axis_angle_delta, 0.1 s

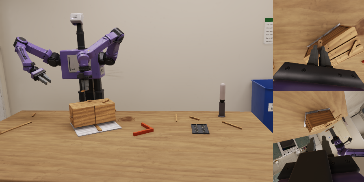R 467 -119 1028, 28 81 -52, -82 48 30, 24. L 506 175 983, 0 0 -100, 26 96 0, 11. Base. Camera 2128 773 1324, -97 -15 -21, -14 99 -4

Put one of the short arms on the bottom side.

right position: 0.0 -2.2 -0.3; rotation: -0.64 -0.56 0.53 22.1
left position: 1.7 5.8 -2.2; rotation: -0.02 0.00 1.00 1.7; gripper: 0.0
